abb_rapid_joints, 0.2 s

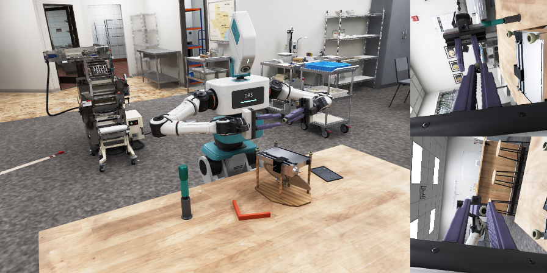R joints 67 66 -70 118 -14 29 6, 444 -44 333, 19 98 0, 0 0 -100, 29. L joints 54 62 -53 122 -45 31 -147, 427 28 319, 19 -98 -10, 1 10 -99, 8. Torso joints 308. Base. Camera 1533 -942 768, -85 41 -34, 45 89 -5
T_ROB_R: MoveAbsJ [66.9,65.6,-70.3,117.5,-14.1,29.1,6.2], vmax, fine, tool0;
T_ROB_R: g_MoveTo 29.3;
T_ROB_L: MoveAbsJ [54.2,61.6,-53.4,121.8,-45.3,30.8,-146.6], vmax, fine, tool0;
T_ROB_L: g_MoveTo 8.5;
Set_torso [308.3];
Set_base [0.0,0.0,0.0];

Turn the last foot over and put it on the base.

T_ROB_R: MoveAbsJ [67.1,65.7,-70.4,117.6,-14.3,29.1,6.3], vmax, fine, tool0;
T_ROB_L: MoveAbsJ [49.0,58.0,-48.6,121.2,-43.9,29.4,-157.1], vmax, fine, tool0;
T_ROB_L: g_MoveTo 0.4;
Set_base [-0.2,0.0,0.0];
